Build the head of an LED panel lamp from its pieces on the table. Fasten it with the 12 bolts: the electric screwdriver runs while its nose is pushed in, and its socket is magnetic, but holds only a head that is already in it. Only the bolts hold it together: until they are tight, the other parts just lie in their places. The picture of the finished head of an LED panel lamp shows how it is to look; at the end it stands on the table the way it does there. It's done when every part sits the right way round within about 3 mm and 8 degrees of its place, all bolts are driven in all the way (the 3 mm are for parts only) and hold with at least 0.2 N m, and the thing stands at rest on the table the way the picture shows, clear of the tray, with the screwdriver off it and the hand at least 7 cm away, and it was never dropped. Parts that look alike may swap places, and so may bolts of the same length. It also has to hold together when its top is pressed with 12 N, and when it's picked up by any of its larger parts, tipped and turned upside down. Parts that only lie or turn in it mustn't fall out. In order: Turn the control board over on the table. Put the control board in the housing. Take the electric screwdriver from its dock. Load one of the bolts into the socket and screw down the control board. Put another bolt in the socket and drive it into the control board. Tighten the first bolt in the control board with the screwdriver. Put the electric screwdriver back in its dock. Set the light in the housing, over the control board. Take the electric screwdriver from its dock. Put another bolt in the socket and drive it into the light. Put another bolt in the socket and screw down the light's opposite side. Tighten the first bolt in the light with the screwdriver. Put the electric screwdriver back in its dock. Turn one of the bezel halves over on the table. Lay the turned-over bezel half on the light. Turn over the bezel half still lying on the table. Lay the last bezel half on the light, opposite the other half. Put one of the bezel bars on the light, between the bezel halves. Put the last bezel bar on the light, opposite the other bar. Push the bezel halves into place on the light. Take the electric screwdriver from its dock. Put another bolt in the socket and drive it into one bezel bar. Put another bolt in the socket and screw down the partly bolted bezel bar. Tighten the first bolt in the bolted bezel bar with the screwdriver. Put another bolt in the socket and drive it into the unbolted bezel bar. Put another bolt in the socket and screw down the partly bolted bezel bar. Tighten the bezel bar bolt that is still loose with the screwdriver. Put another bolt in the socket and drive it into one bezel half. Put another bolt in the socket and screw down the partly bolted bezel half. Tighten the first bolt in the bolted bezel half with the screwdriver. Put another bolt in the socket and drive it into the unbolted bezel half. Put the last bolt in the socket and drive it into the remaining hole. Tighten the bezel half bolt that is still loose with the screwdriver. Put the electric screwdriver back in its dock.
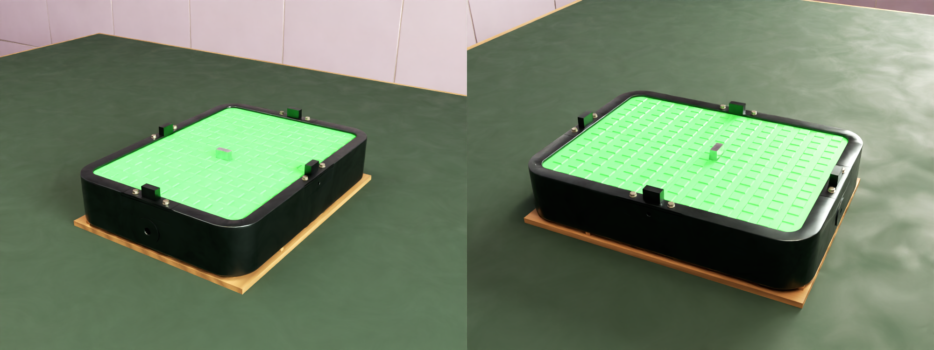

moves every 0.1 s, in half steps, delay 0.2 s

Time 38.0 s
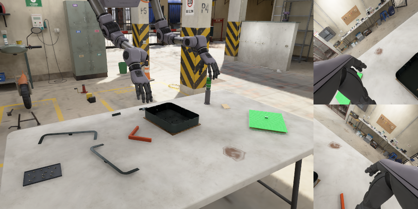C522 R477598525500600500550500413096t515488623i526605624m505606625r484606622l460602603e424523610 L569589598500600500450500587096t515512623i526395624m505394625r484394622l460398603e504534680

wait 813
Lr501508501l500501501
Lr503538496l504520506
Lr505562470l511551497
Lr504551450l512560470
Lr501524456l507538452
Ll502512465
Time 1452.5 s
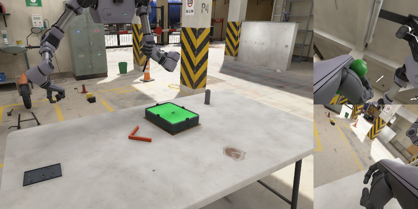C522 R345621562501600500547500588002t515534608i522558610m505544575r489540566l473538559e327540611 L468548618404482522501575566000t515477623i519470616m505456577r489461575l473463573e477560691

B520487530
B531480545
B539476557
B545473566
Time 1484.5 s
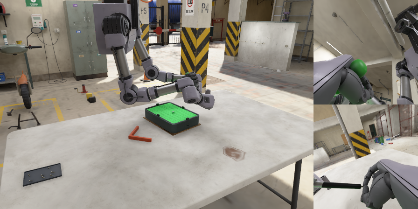C522 R563621564503559581600498498000t516539608i521551609m505544569r489541561l473538555e457599538 L531589582422490439456579543000t515477624i519470616m505457577r489461575l473464573e484593636

Rt500502499
hold
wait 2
Ri500499499
hold
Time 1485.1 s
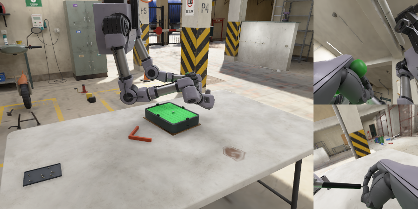C522 R563621564503559581600498498000t516540608i521551609m505544569r489541561l473538555e457599538 L531589582422490439456579543000t515477624i519470616m505457577r489461575l473464573e484593636

hold
hold
hold
hold
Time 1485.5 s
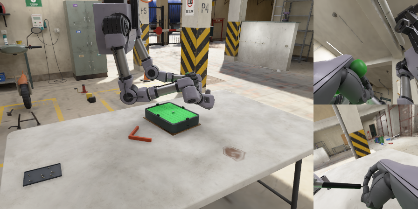C522 R563621564503559581600498498000t516540608i521551609m505544569r489541561l473538555e457599538 L531589582422490439456579543000t515477624i519470616m505457577r489461575l473464573e484593636

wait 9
Lt504483496
hold
hold
Lt504484497
hold
hold
hold
hold
hold
hold
hold
Li499516486
hold
hold
hold
hold
hold
hold
hold
Rt500501500i500499500l500500501
Rt500499500i500502500m500500502r500500502l500500502
Rt500496500i501506500m500500504r500499504l500500504
Rt500495501i501507501m500500505r500499505
Li499517485
Rt500498500r500500501
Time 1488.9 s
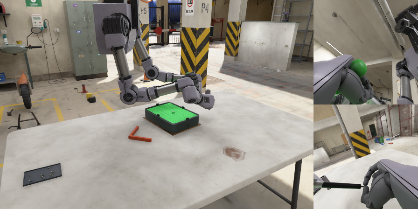C522 R563621564503559581600498498000t515537608i522556609m505544573r489540565l473538559e457599538 L531589582422490439456579543000t515477624i519470615m505457577r489461575l473464573e484593636

R502502499
R503504495
R506508491
R507512487 Li499517486
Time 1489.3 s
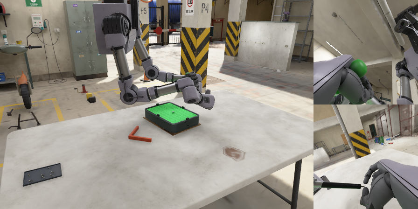C522 R564621563503559581600498498001t515535608i522558610m505544574r489540566l473538559e458599537 L531589582421490439456579543000t515477624i519470615m505457577r489461575l473464573e484593636

R509514488
R509510488500502500500 Li499517485
R509506490
R503504495
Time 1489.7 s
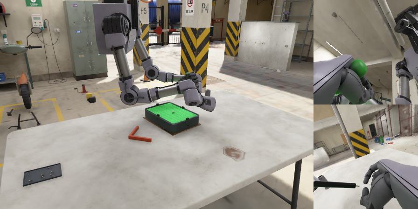C522 R565624561503559581600498498001t515535608i522558610m505544574r489540566l473538559e459599534 L531589582421490439456579543000t515477624i519470616m505457577r489461575l473464573e484593636

hold
hold
hold
hold
hold
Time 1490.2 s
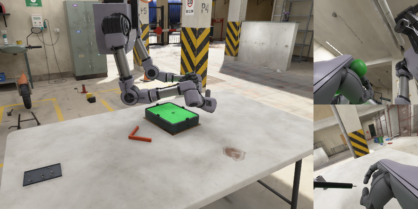C522 R566624560503559581600498497001t515535608i522558610m505544574r489540566l473538559e459599534 L531589582421490439456579543000t515477624i519470616m505457577r489461575l473464573e484593636

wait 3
R500498500 L502498500
R500490500e502490500 L502490500e498492501
R502476500e502476500 L500476500e498478501
R502462500e502460500 L500462500t503483496e498462500
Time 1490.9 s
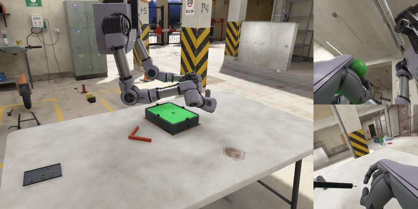C522 R566624560503559581600498497001t515535608i522558610m505544574r489540566l473538559e459599534 L531589582421490439456579543000t515477624i519470616m505457577r489461575l473464573e484593636

R500452500e500450500 L500452498e500450500
R500444500e500442500 L500442500e500442500
R500438500e500432500 L500436500e500432500
R500432500e500422498 L500430500e500422502
